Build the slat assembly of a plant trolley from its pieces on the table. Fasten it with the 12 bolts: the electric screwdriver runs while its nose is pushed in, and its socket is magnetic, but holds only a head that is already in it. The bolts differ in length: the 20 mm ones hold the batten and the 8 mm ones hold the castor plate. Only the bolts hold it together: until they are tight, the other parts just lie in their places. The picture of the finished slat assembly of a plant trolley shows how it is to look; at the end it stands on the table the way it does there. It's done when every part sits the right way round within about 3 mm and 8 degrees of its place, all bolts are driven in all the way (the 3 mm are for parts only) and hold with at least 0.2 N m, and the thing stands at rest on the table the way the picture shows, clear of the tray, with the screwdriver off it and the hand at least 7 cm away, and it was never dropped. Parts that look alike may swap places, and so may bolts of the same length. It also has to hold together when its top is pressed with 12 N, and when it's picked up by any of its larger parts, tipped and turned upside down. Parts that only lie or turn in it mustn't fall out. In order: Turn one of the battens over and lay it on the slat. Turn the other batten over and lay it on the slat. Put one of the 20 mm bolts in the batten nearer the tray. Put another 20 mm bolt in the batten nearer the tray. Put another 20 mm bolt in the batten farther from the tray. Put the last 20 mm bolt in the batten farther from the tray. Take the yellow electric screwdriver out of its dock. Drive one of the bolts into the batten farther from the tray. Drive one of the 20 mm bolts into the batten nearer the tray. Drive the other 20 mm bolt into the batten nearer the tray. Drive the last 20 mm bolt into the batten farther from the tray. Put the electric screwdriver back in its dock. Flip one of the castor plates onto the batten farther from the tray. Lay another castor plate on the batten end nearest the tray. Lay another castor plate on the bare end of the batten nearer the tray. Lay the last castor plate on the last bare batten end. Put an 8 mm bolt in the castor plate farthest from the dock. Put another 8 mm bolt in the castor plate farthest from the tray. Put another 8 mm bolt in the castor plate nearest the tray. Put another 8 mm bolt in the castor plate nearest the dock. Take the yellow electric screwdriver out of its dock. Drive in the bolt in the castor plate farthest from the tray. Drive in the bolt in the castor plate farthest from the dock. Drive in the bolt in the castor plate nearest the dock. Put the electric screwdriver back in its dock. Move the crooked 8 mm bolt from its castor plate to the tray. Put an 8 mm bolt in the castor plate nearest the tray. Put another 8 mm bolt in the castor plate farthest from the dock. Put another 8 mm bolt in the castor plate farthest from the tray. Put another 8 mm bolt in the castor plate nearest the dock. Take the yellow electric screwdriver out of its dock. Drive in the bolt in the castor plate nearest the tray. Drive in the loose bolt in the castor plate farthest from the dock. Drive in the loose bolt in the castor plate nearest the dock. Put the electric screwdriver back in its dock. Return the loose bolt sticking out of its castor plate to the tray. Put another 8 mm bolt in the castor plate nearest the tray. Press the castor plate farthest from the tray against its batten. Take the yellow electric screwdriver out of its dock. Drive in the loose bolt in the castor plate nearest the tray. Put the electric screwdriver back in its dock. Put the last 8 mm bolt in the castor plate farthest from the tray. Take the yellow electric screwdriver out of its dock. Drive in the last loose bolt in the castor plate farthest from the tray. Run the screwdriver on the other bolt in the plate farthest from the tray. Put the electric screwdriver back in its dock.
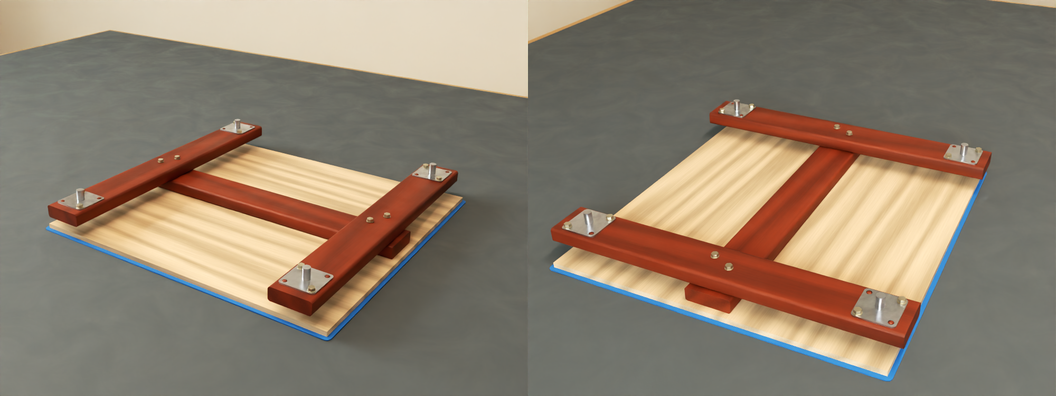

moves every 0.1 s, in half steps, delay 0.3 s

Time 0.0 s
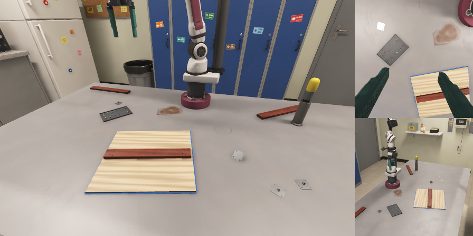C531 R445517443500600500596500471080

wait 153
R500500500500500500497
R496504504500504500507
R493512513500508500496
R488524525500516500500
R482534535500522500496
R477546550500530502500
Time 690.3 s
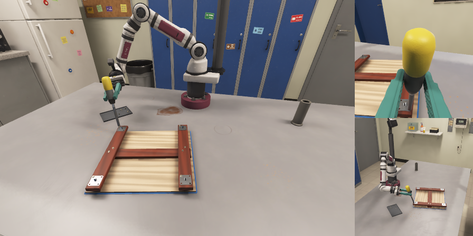C531 R431569402511522403401514493029

hold
hold
hold
hold
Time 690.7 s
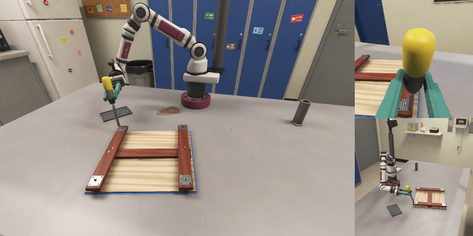C531 R431569402511522403401514493029

hold
hold
hold
hold
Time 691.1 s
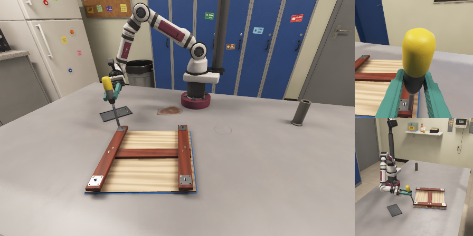C531 R431569402511522403401514493029

hold
hold
hold
hold
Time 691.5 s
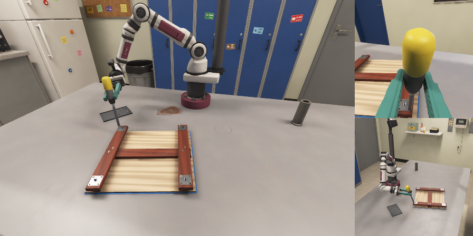C531 R431569402511522403401514493029

hold
hold
hold
hold
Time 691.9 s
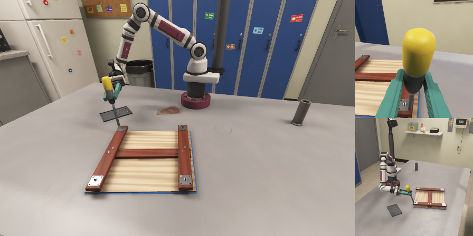C531 R431569402511522403401514493029

hold
hold
hold
hold
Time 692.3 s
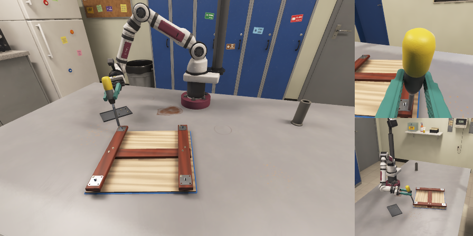C531 R431569402511522403401514493029

hold
hold
hold
R502500500
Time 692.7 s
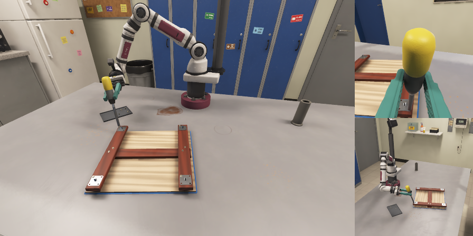C531 R431569402511522403401514493029

R500498500
R498496502
R500492500
R502488498502500502500
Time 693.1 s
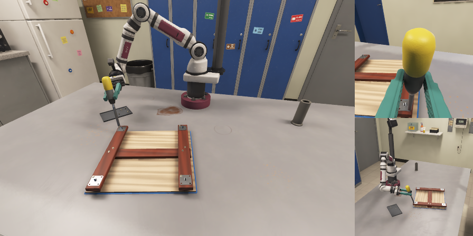C531 R431569402511523403401514493029

R505490490508500505500
R507492481515500509500
R510492473517500511500
R516490469519500511500
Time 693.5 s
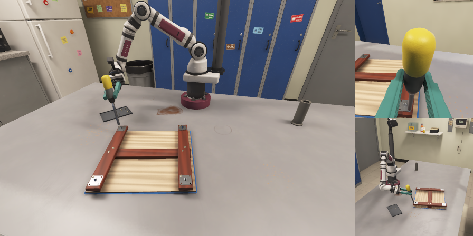C531 R431567401510526404401513493029

R516488469521500511500
R514488473521500511500
R511488479517500509500
R507492487511500507500
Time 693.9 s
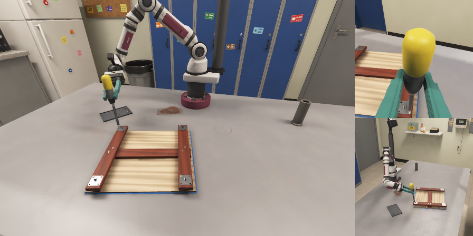C531 R434566396508539408400507494029

R503496492
R502496496502500502500
hold
hold
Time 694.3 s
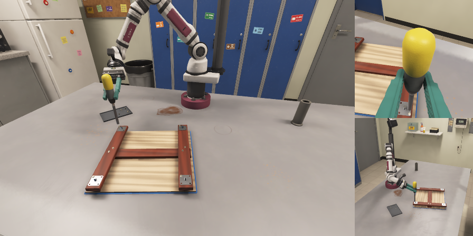C531 R436564392505549413400501495029

R500500500
hold
hold
hold
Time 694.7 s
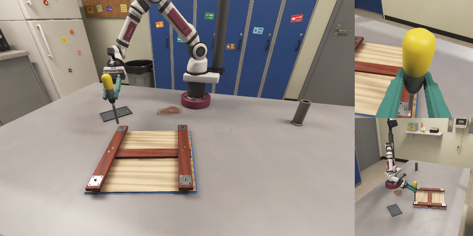C531 R436564392505550413400501495029

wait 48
R508498499500496500500
R518496501500492500500
R534494500500486500500
R552490500500478500500
R576486501500470500500
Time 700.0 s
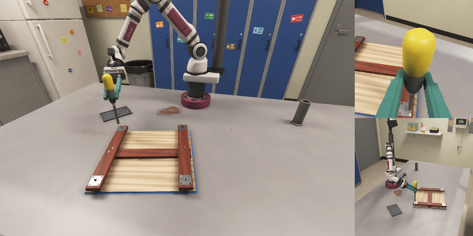C531 R437564391507550413400501493029

R596484501500464500500
R608486501500458498500
R610488502498454498500
R613490504498452498500
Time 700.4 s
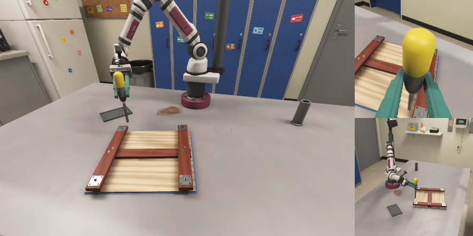C531 R450562391521550416403500476029

R613494504500452498500
R613496506500454498500
R611498506500454498500
R601504509500458498500
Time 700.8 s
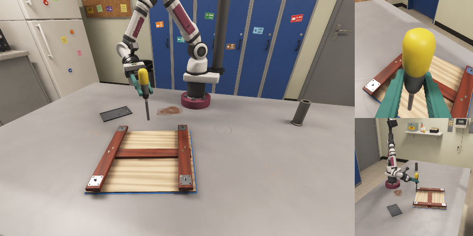C531 R473560392546550427415500447029

R587512512500462498500
R567516511500470498500
R547516507500480498500
R528512504500488498500
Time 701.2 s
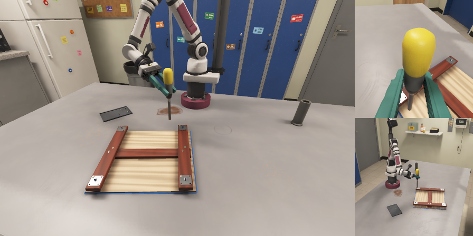C531 R496560393566550444436500423029

R514508501500494500500
R506504500
hold
R502500498
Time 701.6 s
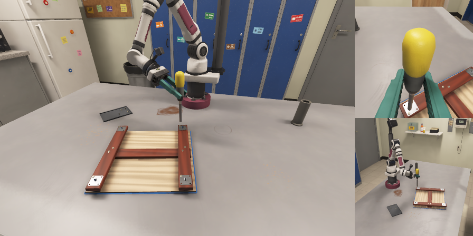C531 R505564394574549454447501415029

hold
R500500500
hold
hold
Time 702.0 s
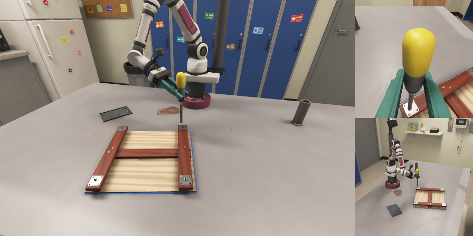C531 R505564394574550454447501415029

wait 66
R498502502
R494504502
R492508503
R494510504
R496508504
R496508504
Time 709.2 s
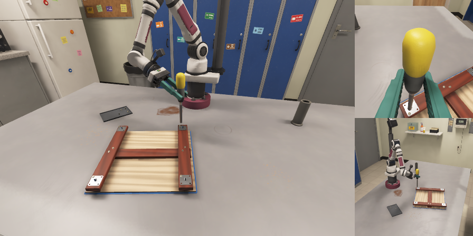C531 R505565394574549454447501415029

R498508502
R500506500
R500504500
R498502500
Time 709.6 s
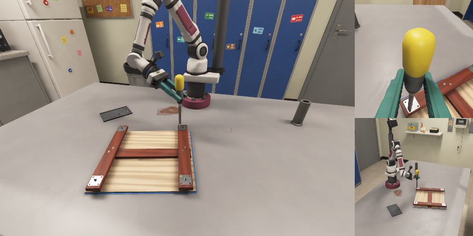C531 R504567395574549454447501415029

R498502500
R498504500
R500504500
R500506500
